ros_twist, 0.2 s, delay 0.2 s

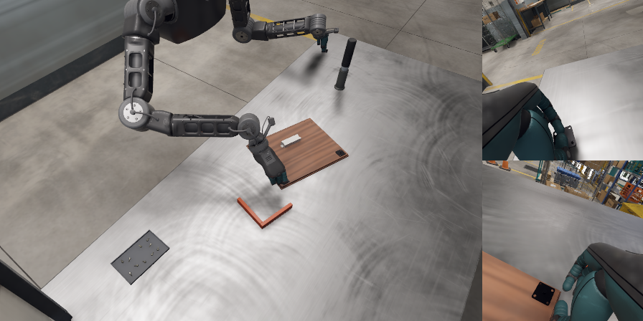R 596 -280 35, 8 19 -98, 92 -40 0, 7, tips 18 31 107, 18 63 108, 6 44 74, -10 40 66. L 360 563 18, 19 8 -98, 37 -93 0, 0, tips 18 -40 106, 19 -55 107, 6 -45 63, -11 -43 56. Base. Camera 903 -928 962, -37 53 -76, 81 58 0

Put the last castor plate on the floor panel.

right_twist: {linear: {x: -0.011, y: -0.003, z: 0.020}, angular: {x: -0.02, y: -0.01, z: 0.05}}
right_gripper: {position: 0.007}
right_thumb: {thumb_x: 0.000, thumb_y: 0.000, thumb_z: 0.000}
right_index: {index_x: 0.000, index_y: 0.000, index_z: 0.000}
right_middle: {middle_x: 0.000, middle_y: 0.000, middle_z: 0.000}
right_ring: {ring_x: 0.000, ring_y: 0.000, ring_z: 0.000}
left_twist: {linear: {x: 0.007, y: -0.111, z: 0.004}, angular: {x: -0.01, y: -0.01, z: -0.73}}
left_gripper: {position: 0.000}
left_thumb: {thumb_x: 0.000, thumb_y: 0.000, thumb_z: 0.000}
left_index: {index_x: 0.000, index_y: 0.000, index_z: 0.000}
left_middle: {middle_x: 0.000, middle_y: 0.000, middle_z: 0.000}
left_ring: {ring_x: 0.000, ring_y: 0.000, ring_z: 0.000}
cmd_vel: {linear: {x: 0.000, y: 0.000}, angular: {z: 0.00}}
